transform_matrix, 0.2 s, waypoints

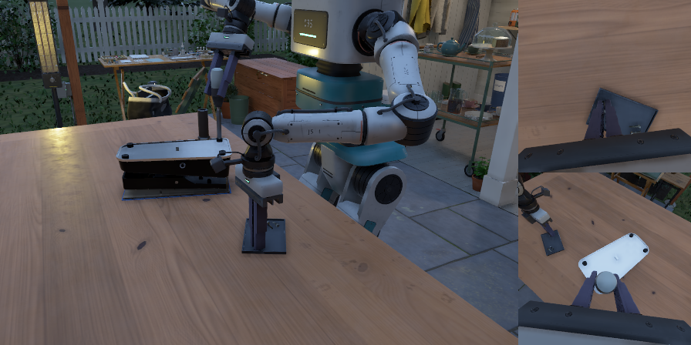R 421 -24 1023, 43 28 -86, 55 -84 0, 37. L 454 387 775, 0 0 -100, 10 -99 0, 5. Base. Camera 754 1157 1282, -34 -86 -38, -93 37 0
right matrix: 0.719 0.547 0.428 0.421 0.471 -0.837 0.279 -0.024 0.511 0.001 -0.860 1.023; gripper: 0.037
left matrix: 0.994 0.105 0.002 0.454 0.105 -0.994 -0.002 0.387 0.002 0.002 -1.000 0.775; gripper: 0.005
base: 0.000 0.000 0.000

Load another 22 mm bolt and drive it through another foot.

right matrix: 0.720 0.547 0.428 0.421 0.471 -0.837 0.278 -0.025 0.510 0.001 -0.860 1.020; gripper: 0.000
left matrix: 0.994 0.105 0.001 0.454 0.105 -0.994 -0.002 0.388 0.001 0.002 -1.000 0.775; gripper: 0.000
